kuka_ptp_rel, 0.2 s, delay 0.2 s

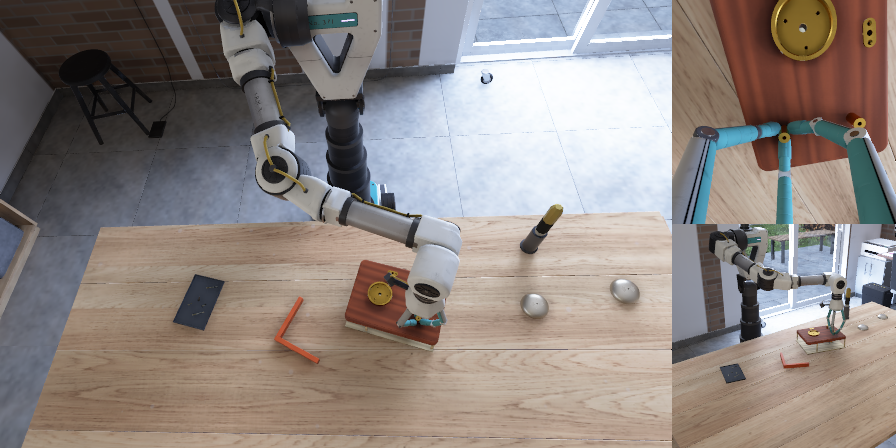R joints 69 -9 -80 60 64 -90 -55, 605 183 844, 1 0 -100, -53 85 0, 9, tips 0 -11 199, 10 5 199, -8 6 199. Torso joints 395. Base. Camera 880 70 1808, -49 -8 -86, -2 100 -9

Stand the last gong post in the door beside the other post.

PTP_REL {A1 0.00, A2 -0.02, A3 0.00, A4 -0.05, A5 0.00, A6 0.01, A7 -0.03}
GRIP(8.1)
SET_thumb({thumb_x 0.0, thumb_y -2.2, thumb_z -0.8})
SET_index({index_x 5.4, index_y 2.3, index_z 1.6})
SET_middle({middle_x -4.1, middle_y 3.9, middle_z 1.0})
